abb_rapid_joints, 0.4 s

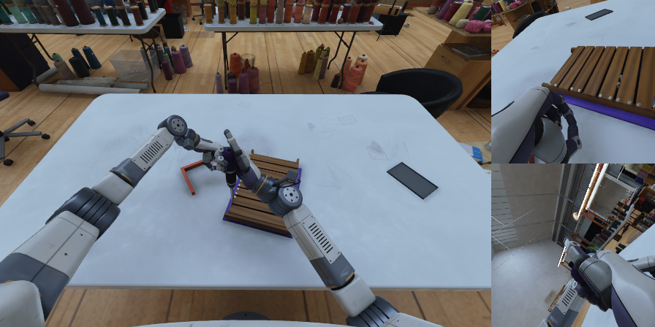R joints 9 10 -31 103 114 -27 -1, 467 93 266, -19 95 27, 97 14 19, 0, tips 67 95 78, 21 36 76, 5 35 74, -11 33 70, -29 45 71. L joints 50 22 -46 59 84 -73 -38, 606 96 55, -31 -17 -94, -49 87 0, 0, tips 18 -41 106, 20 -52 107, 7 -45 62, -10 -43 56, -22 -42 51. Torso joints 700. Base. Head 0 49. Camera 128 0 648, 65 0 -76, 0 -100 0
T_ROB_R: MoveAbsJ [9.4,9.7,-31.5,103.4,114.1,-27.2,-1.3], vmax, fine, tool0;
T_ROB_R: g_MoveTo 0.0;
T_ROB_R: Set_thumb [67.1,95.3,78.0];
T_ROB_R: Set_index [21.1,35.7,76.2];
T_ROB_R: Set_middle [4.8,35.0,74.0];
T_ROB_R: Set_ring [-11.0,33.2,70.5];
T_ROB_R: Set_little [-29.0,44.7,70.8];
T_ROB_L: MoveAbsJ [49.9,21.6,-45.8,59.0,83.9,-72.8,-37.6], vmax, fine, tool0;
T_ROB_L: g_MoveTo 0.0;
T_ROB_L: Set_thumb [18.0,-41.4,105.6];
T_ROB_L: Set_index [19.6,-52.5,107.4];
T_ROB_L: Set_middle [6.8,-45.1,62.5];
T_ROB_L: Set_ring [-9.8,-43.4,55.7];
T_ROB_L: Set_little [-21.7,-41.6,50.7];
Set_torso [700.1];
Set_base [0.0,0.0,0.0];
Set_head [0.1,49.4];

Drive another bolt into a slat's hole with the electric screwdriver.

T_ROB_R: MoveAbsJ [9.0,9.6,-31.1,103.1,114.3,-27.9,-2.2], vmax, fine, tool0;
T_ROB_R: Set_thumb [64.2,95.7,79.7];
T_ROB_R: Set_index [21.1,35.8,71.5];
T_ROB_R: Set_middle [4.9,37.1,66.3];
T_ROB_R: Set_ring [-11.0,35.8,63.2];
T_ROB_R: Set_little [-29.0,44.5,69.4];
T_ROB_L: MoveAbsJ [49.9,21.6,-45.8,59.1,83.9,-72.8,-37.5], vmax, fine, tool0;
T_ROB_L: Set_thumb [18.8,-46.3,103.1];
T_ROB_L: Set_index [20.1,-47.8,105.0];
T_ROB_L: Set_middle [6.8,-45.1,62.4];
T_ROB_L: Set_ring [-9.9,-43.0,55.7];
T_ROB_L: Set_little [-21.3,-41.3,51.1];
Set_base [0.0,0.2,0.0];
Set_head [0.2,49.4];
